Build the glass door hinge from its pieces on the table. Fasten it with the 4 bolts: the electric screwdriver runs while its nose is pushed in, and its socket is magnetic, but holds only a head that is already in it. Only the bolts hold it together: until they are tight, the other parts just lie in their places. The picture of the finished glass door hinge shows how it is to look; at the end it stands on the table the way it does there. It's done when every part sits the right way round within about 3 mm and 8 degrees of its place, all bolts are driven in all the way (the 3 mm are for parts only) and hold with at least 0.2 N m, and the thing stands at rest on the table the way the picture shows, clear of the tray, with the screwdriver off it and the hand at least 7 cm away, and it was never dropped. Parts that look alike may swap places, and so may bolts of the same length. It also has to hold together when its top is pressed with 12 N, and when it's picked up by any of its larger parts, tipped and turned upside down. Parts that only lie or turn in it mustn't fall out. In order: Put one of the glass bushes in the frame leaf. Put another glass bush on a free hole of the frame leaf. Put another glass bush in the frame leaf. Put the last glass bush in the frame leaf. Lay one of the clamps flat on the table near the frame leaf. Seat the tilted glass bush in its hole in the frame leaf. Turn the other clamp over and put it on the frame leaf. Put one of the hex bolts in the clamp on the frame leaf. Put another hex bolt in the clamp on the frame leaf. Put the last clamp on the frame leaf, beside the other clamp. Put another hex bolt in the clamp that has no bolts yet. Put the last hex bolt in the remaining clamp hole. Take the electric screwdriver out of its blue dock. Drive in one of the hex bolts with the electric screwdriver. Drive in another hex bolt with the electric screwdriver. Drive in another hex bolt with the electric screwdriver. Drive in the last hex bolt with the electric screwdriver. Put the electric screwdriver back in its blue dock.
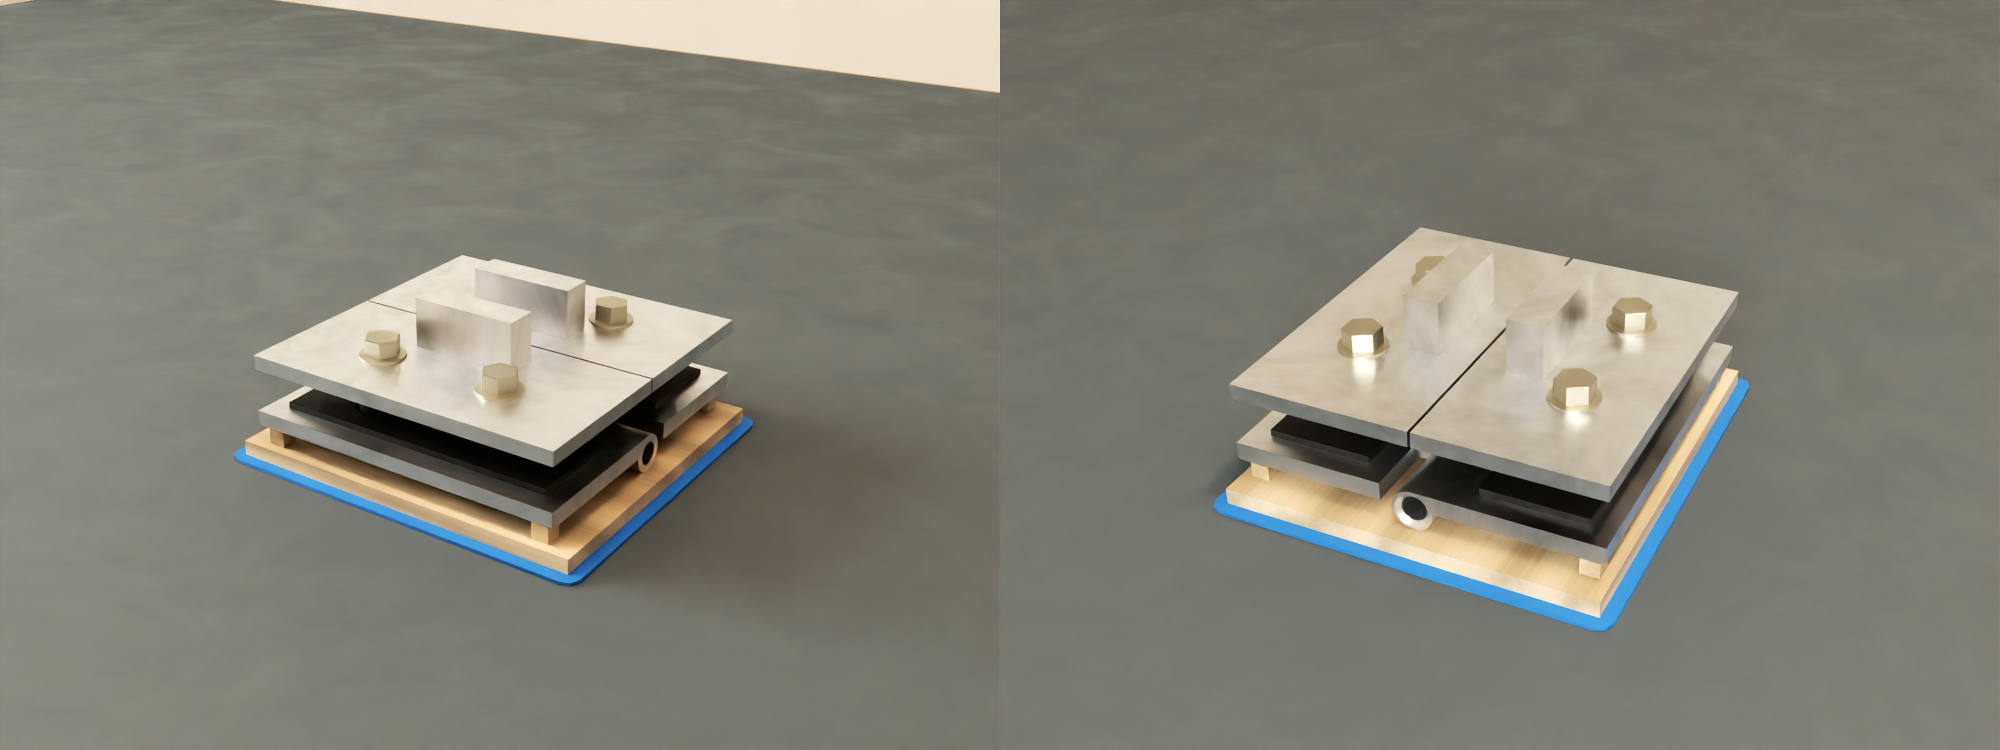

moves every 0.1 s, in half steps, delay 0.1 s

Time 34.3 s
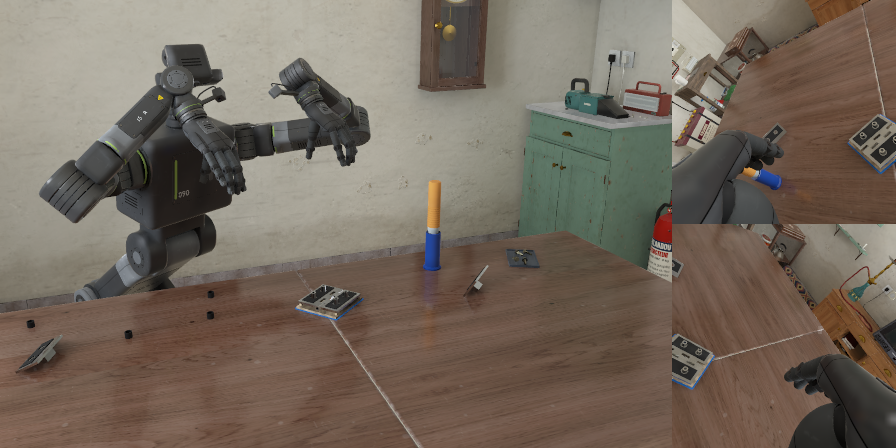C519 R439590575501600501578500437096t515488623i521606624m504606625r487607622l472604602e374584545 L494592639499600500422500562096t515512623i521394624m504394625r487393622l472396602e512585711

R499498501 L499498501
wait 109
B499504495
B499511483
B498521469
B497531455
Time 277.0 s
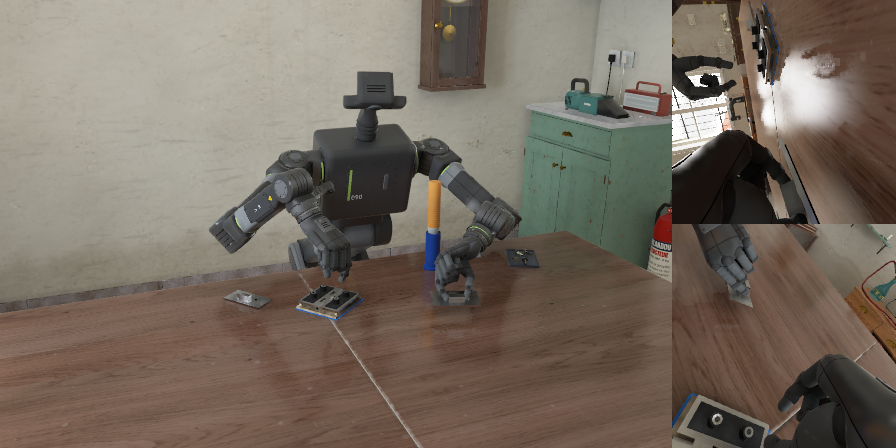C519 R498645577502600501576499435013t515527625i515567625m506543574r490540566l478539559e433638638 L567656572499559419600501500017t517477624i516433626m506455562r490457556l478458551e616647678

hold
hold
Lt501477493
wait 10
L499502504
L499508504
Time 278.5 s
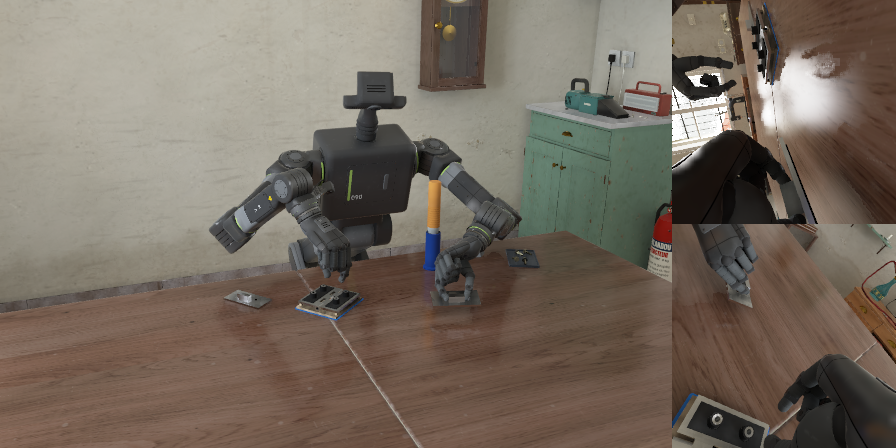C519 R498645577502600501576499435013t515527625i515567625m506543574r490540566l478539559e433638638 L567656572499559419600501500017t516476624i516433626m506455562r490457556l478458551e616647678

L499514504t502477493
L500518502
L500520502
L500516502
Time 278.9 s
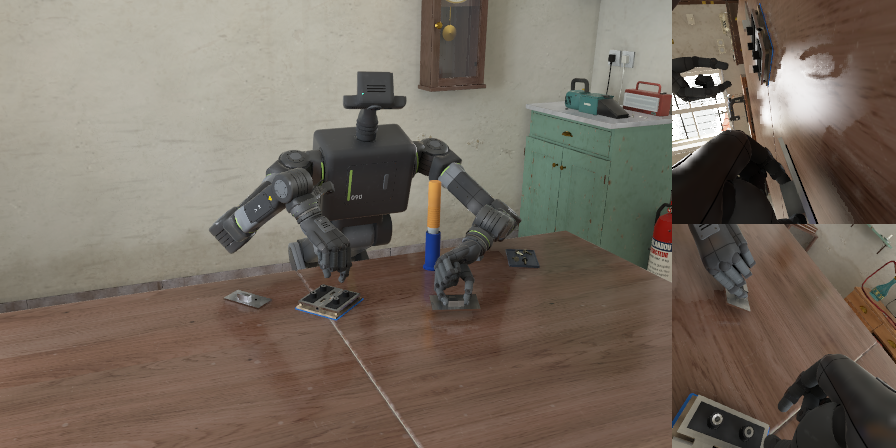C519 R498645577502600501576499435013t515527625i515567625m506543574r490540566l478539559e433638638 L566659572499559419600501500017t517476624i516433626m506455562r490457556l478458551e615648678

L501510504
L501508504
L502506502
L502504502
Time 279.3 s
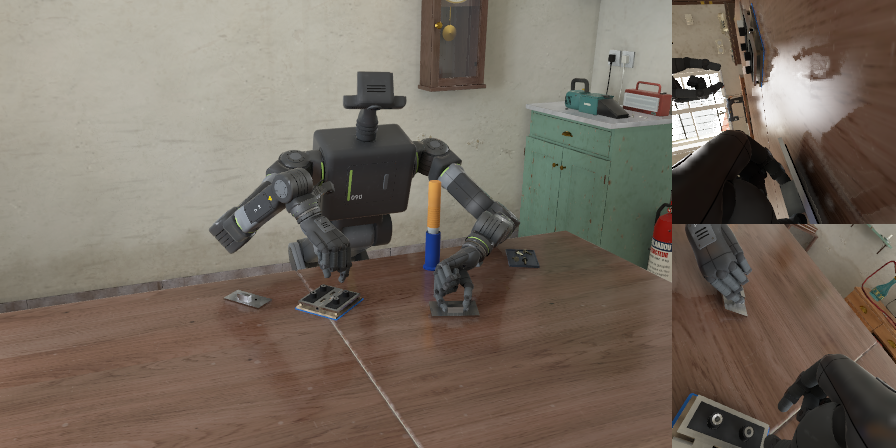C519 R498645577502600501576499435013t515527625i515567625m506543574r490540566l478539559e433638638 L566663572499559419600501500017t517476624i516433626m506455562r490457556l478458551e615650679

L501500504t500477493
hold
L501498504
L501498504
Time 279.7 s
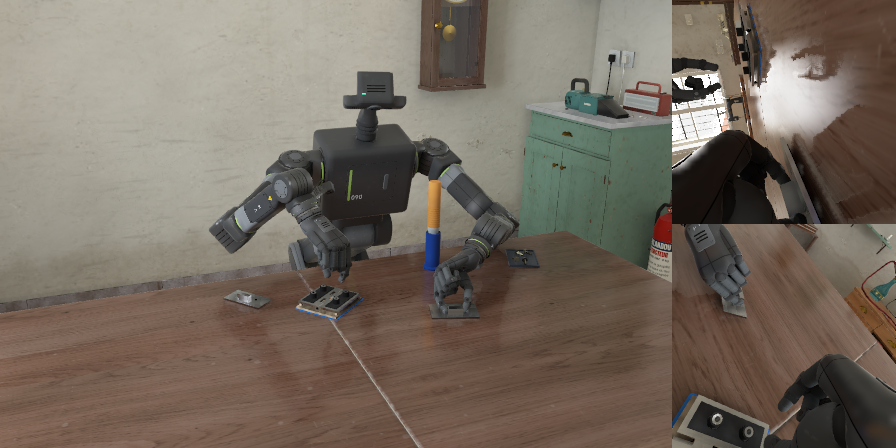C519 R498645577502600501576499435013t515527625i515567625m506543574r490540566l478539559e433638638 L566663572499559419600501500017t517476624i516433626m506455562r490457556l478458551e615651679

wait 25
Lt501477493
hold
hold
hold
hold
hold
hold
hold
hold
hold
hold
hold
hold
hold
hold
hold
hold
hold
hold
hold
Rt500497501i500504501m500500503
Rt500487502i501514503m499501516
Rt500473501i504526501m498518538
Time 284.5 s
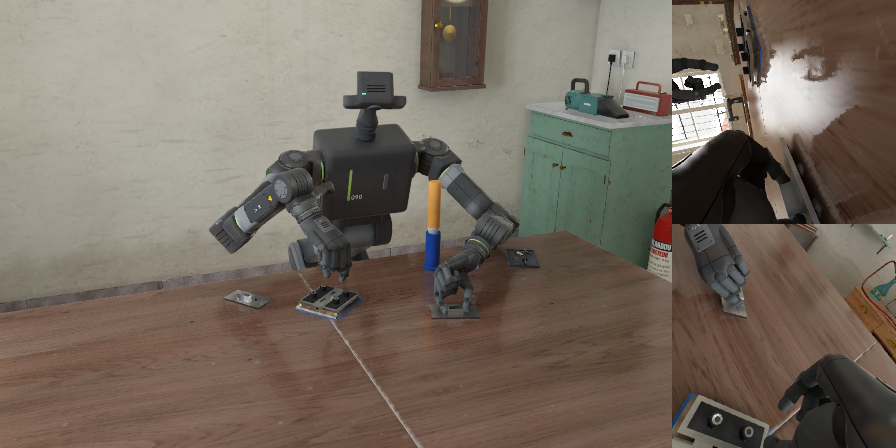C519 R498645577502600501576499435016t515525625i515570626m506543576r490540566l478539559e433638638 L566663572499559419600501500017t516476624i516433626m506455562r490457556l478458551e615651679

Rt501470499i506530498m497550546 Lt502477493
Rt500474497i506522497m501560533
Rt500485497i505513497m502539512
Rm502520500
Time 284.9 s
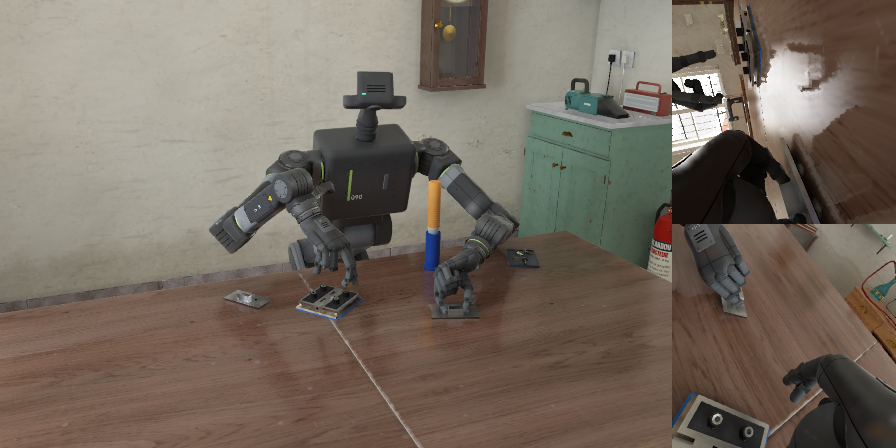C519 R498645577502600501576499435096t515490624i522604625m505599626r490540566l478539559e433638638 L566663572499559419600501500017t516476624i516433626m506455562r490457556l478458551e615651679

hold
hold
L502498502t501484496i502517495
Lt500495499i500505499
Lt500501500i500499500
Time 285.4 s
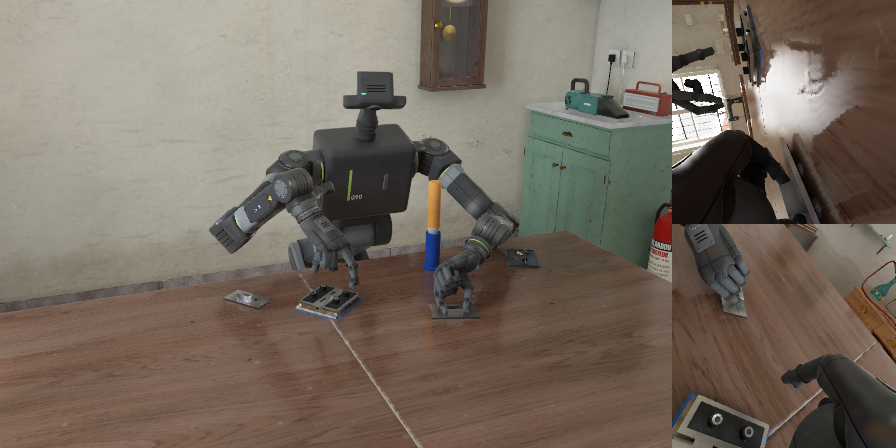C519 R498645577502600501576499435096t515488623i523602626m506606625r490540566l478539559e433638638 L566664572499559419600501500018t516477624i515433626m506455562r490457556l478458551e615651679

Lt500501500i500499500
L502498502t500502500i500498500
Lt500502500
Lt500506500i501493500m500501502r500501502l500501501
Lt499508500i500492500m500501507r500503503l500501504
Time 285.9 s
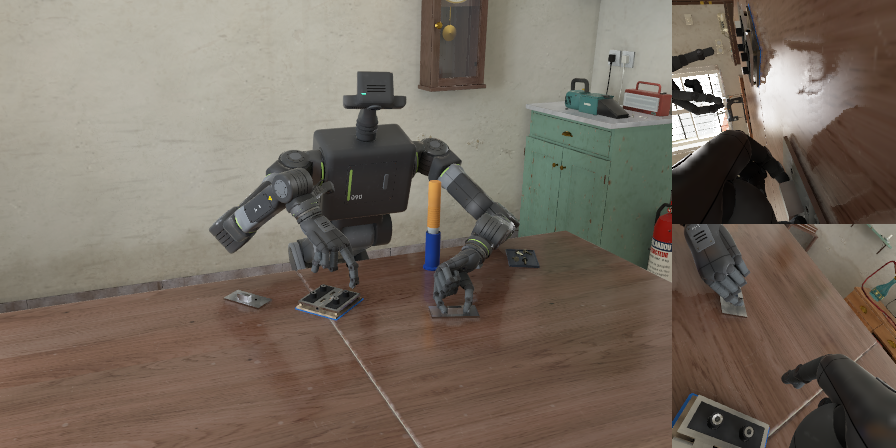C519 R498645577502600501576499435096t515488623i523602626m506606625r490540566l478539559e433638638 L566664572499559419600501500021t516479624i515430626m506455562r490457556l478458551e615651679

Lt500508500i500494500m500502507r500502506l501502506
Lt499504500m500501507r500501504
Lt500499500m500500505r500500503l500500502
L501494504t500497500m500499504r500500502l500500502
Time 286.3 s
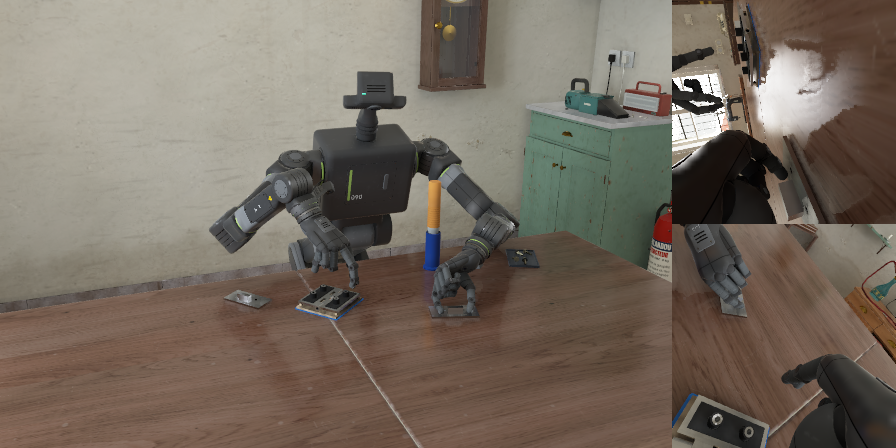C519 R498645577502600501576499435096t515488623i523602626m506606625r490540566l478539559e433638638 L567664572499559419600501500032t515487624i515423626m506457570r490459561l479460556e615651679

L501492506r500500502
L502486510r500500502
L500480512504500499500r500500502l500500502
L500468510512500500500r500500502
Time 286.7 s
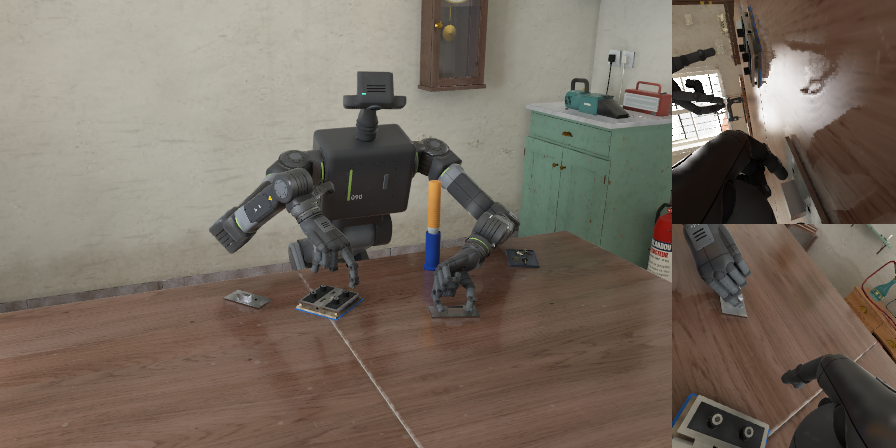C519 R498645577502600501576499435096t515488623i523602626m506606625r490540566l478539559e433638638 L567662573499559420600501500030t515484624i515423626m506456574r490460564l479460558e616650680

L502456510520498501500
L508446515528494500500
L512444526532488501500
L522444542532480501500
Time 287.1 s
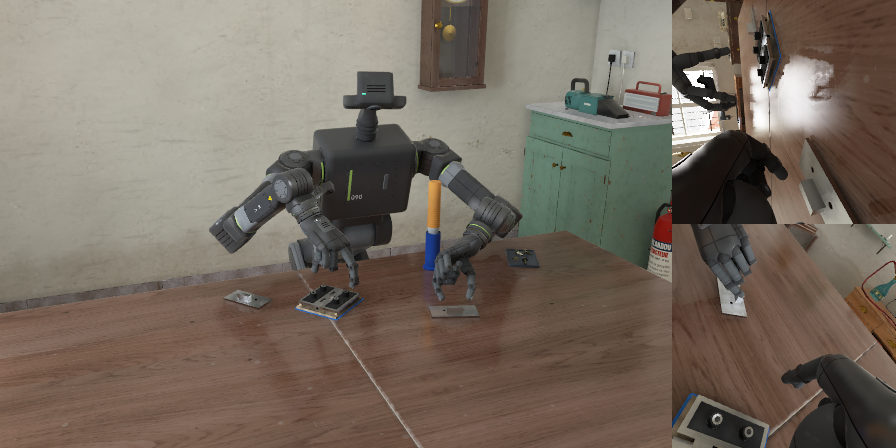C519 R498645577502600501576499435096t515488623i523602626m506606625r490540566l478539559e433637638 L568654576502571430600500503030t515484624i515423626m506456574r490460566l478460560e616641676

L534448558530472503500e537460512
L543454573526464504500
L552460583523458506500
L554466585523454508500
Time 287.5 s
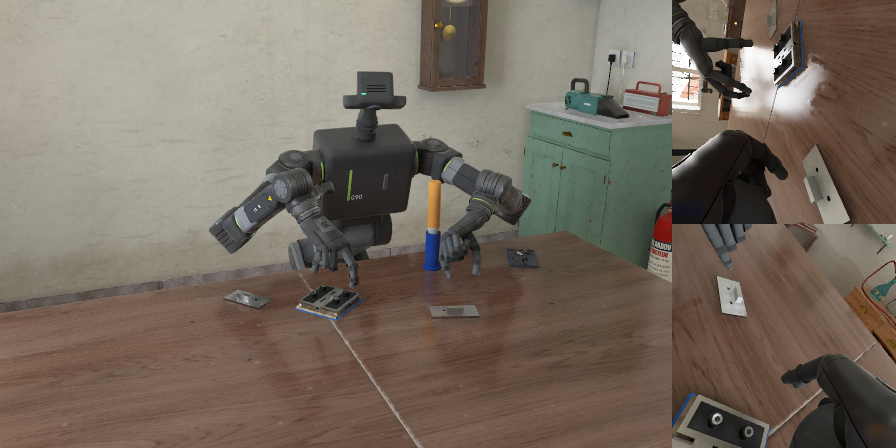C519 R498645577502600501576499435096t515488623i523602626m506606625r490540566l478539559e433638638 L575645589513584447597500524030t515484624i515423626m506456574r490460566l478460560e626635681

L555472587523454510500
L557476590521454511500
L561480590520452513500
L561478590520452515500
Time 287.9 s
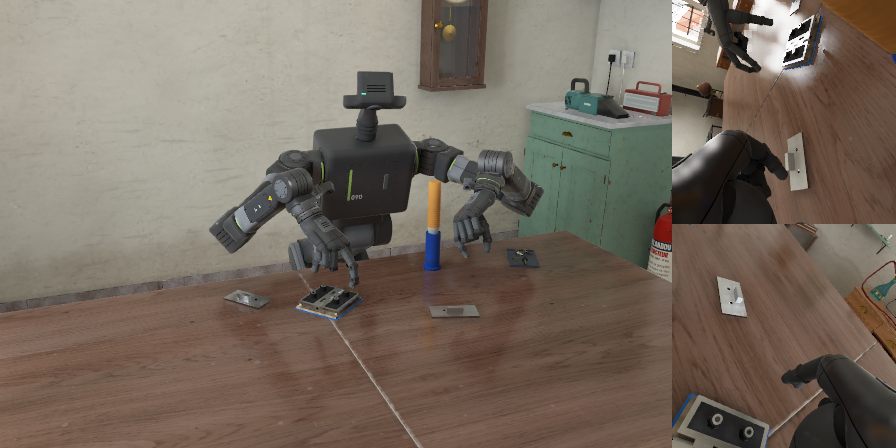C519 R498645577502600501576499435096t515488623i523602626m506606625r490540566l478539559e433638638 L587639608521592466584501554030t515484624i515423626m506456574r490460566l478460560e637633691

L559478588520454515500
L562476586518454517500e545484562
L564478585517454519500
L564480585515454519500
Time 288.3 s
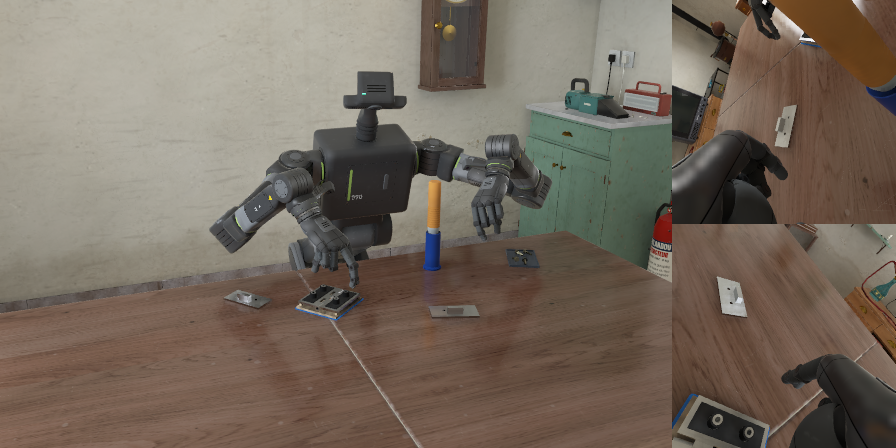C519 R498645577502600501576499435096t515488623i523602626m506606625r490540566l478539559e433638638 L597636624520596482565501576030t515484624i515423626m506456574r490460566l478460560e644631700

R500496502 L560482584513458518500
L555482579509460518500
L548480570507464517500
L539482561506468515500
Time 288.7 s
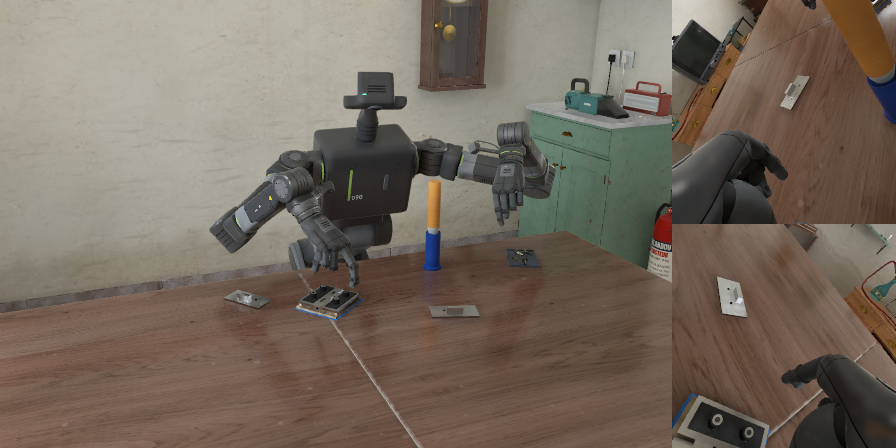C519 R499645577502600501576499435096t515488623i523602626m506606625r490540566l478539559e433638638 L609632641510599495538501592030t515484624i515423626m506456574r490460566l478460560e652629717

L533484552506474513500
L522488540505482509500
L514492526501490506500
L506496513500494502500
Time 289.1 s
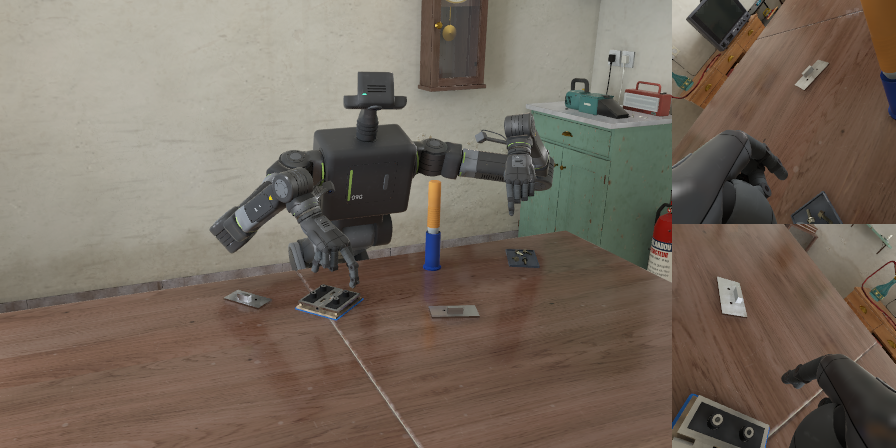C519 R499645577502600501576499435096t515488623i523602626m506606625r490540566l478539559e433638638 L616629652500600500519500598030t515484624i515423626m506456574r490460566l478460560e656626730

hold
hold
hold
hold
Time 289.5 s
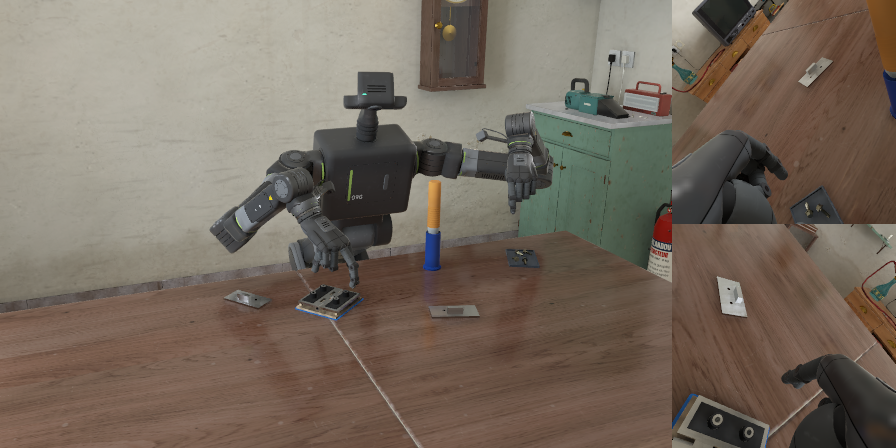C519 R499645577502600501576499435096t515488623i523602626m506606625r490540566l478539559e433638638 L617629653500600500517500599030t515484624i515423626m506456574r490460566l478460560e656626731

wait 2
R502498502t500508501i501499500m500495500
R514496500500504500500t500514501i501493500m500490500
R530496501500510500500t500515501i500492499m500487500
R551496498500520500500t500513500i500494499m500487500
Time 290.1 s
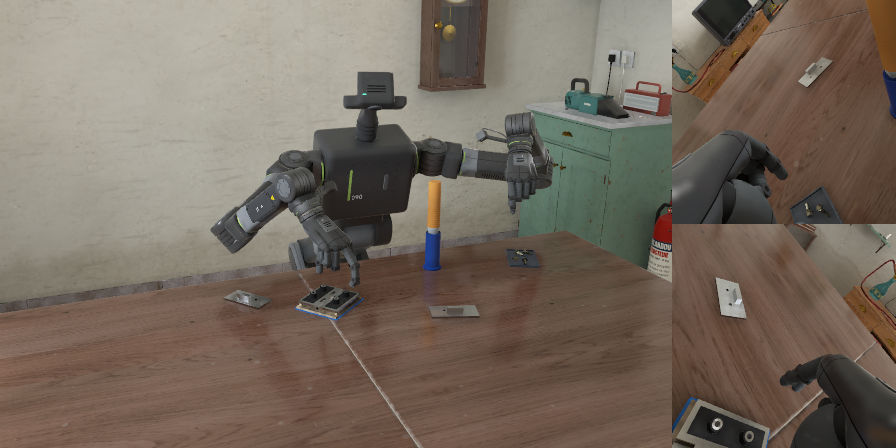C519 R502645577502600501574499433079t515501624i524594626m506596625r490540566l478539559e435638637 L617629653500600500517500599030t515484624i515423626m506456574r490460566l478460560e656626731

R569496496500526500500t500513500i500493499m500488500
R588492493498532500500t500514500i500489500m500488500
R596490492498536500500t500513500i500489500m500488500
R603490489498538500500t500510500i500488500m500488500 L500498502
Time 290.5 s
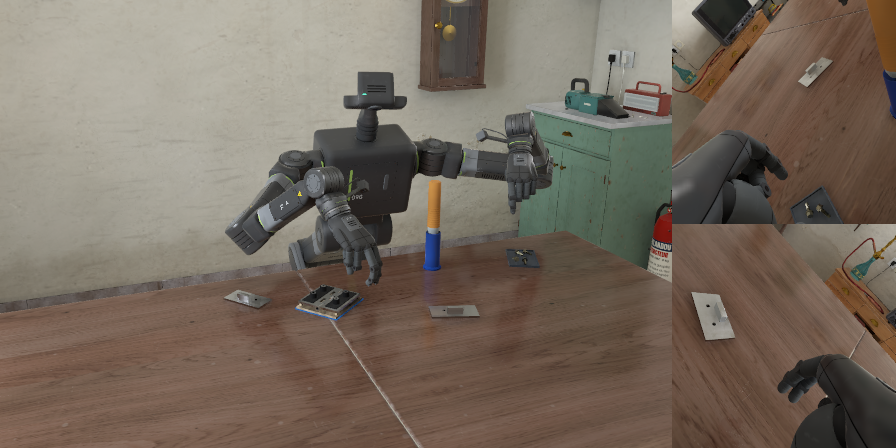C519 R516644576502600501561499420054t515515624i524585625m506583625r490540566l478539559e444637633 L617629653500600500517500599030t515484624i515423626m506456574r490460566l478460560e656626731

R601494487500538500500t500509500i500488500m500488500
R599496489500538502500t500502500i500488500m500495500
R597494490498538500500t500502500i500494500m500495500
R594496492498536500500i500499500m500499500
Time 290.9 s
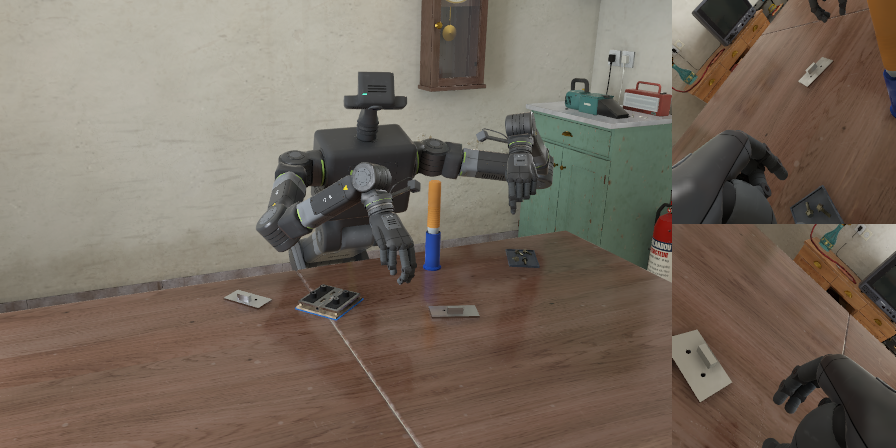C519 R537644573502600501537500407032t515523624i524570626m506571625r490540566l478539559e464633628 L617629653500600500517500599030t515484624i515423626m506456574r490460566l478460560e656626731

R590498492498534500500t500508498i500498499m500495499r500500499l500500499
R586500491500532500500t501515496i499494498m500493498r500500497l501500497
R578500492498530500500t501514496i499493498m500493498
R566502492498526500500t500495502i500501501m500503501r500500499l501500500
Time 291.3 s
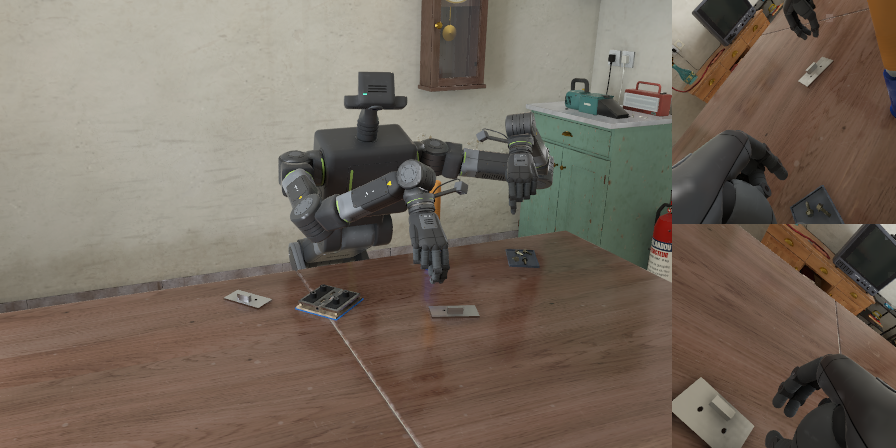C519 R556644572502600500514500401017t516533622i523566624m506565624r490540564l479539557e486628629 L617629653500600500517500599030t515484624i515423626m506456574r490460566l478460560e656626731

R554504494498520500500m500505502r500500502l500500502e570466521
R535502497500514500500t499490503
R520496499498510500500l500500502
R508498501r500500501
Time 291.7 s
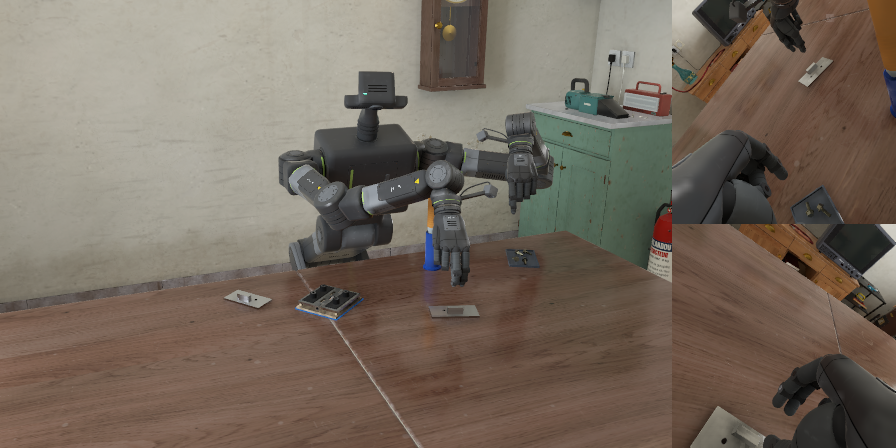C519 R566644570501600500500500400027t515526625i523568626m506568625r491540565l479539559e500621633 L617629653500600500517500599030t515484624i515423626m506456574r490460566l478460560e656626731

hold
hold
hold
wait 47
R498502502e498494500
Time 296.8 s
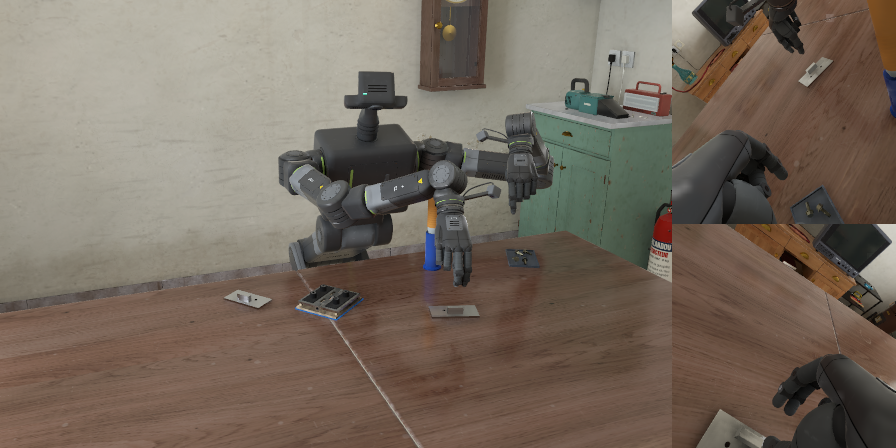C519 R567644570501600499499499400028t515526625i523568626m506568625r491540566l479539560e502620633 L617629653500600500517500599030t515484624i515423626m506456574r490460566l478460560e656626731

R495508503
R494518501e489502494
R492532501
R492540501502498498500
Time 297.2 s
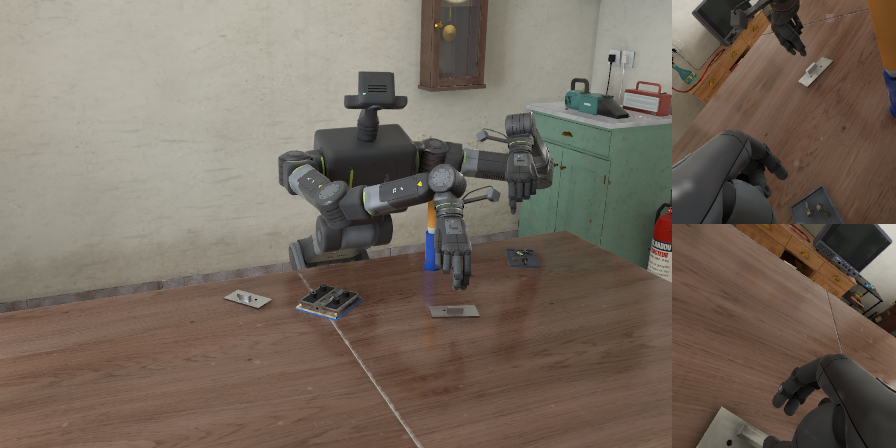C519 R566649570501600499499499400028t515526625i523568626m506568625r491540566l479539560e500621632 L617629653500600500517500599030t515484624i515423626m506456574r490460566l478460560e656626731

R493542505
R493540505500498500500
R497536504
R498532502
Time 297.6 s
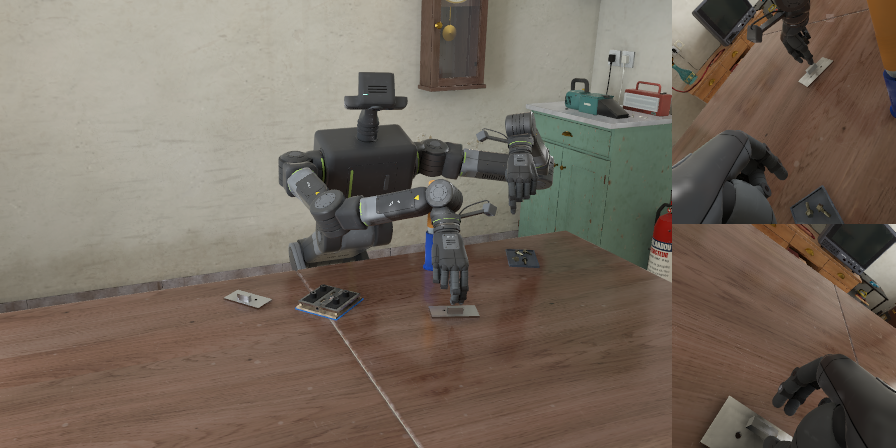C519 R566656571501600499500499400028t515526625i523568626m506568625r491540566l479539560e498626632 L617629653500600500517500599030t515484624i515423626m506456574r490460566l478460560e656626730

R498526502
R498518502
R496514501
R496510501
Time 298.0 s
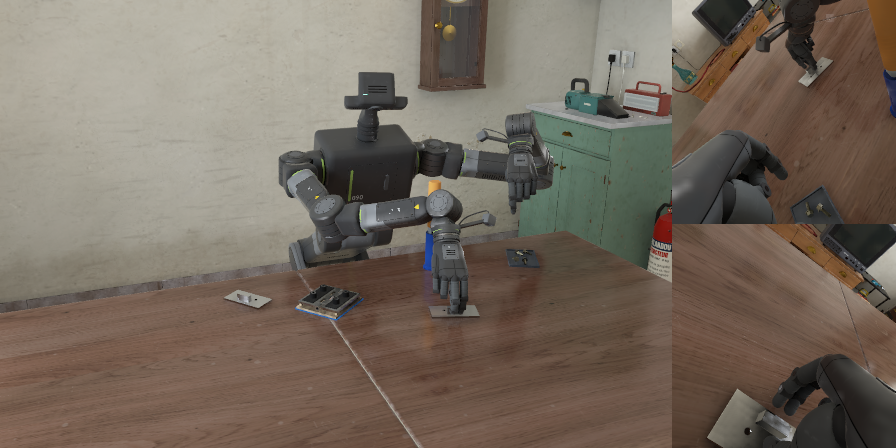C519 R566662571501600500500500400028t515526625i523568626m506568625r491540566l479539560e497630632 L617629653500600500517500599030t515484624i515423626m506456574r490460566l478460560e656626731

R496508501
hold
R498500502
Rt500502500i500498500m500499500
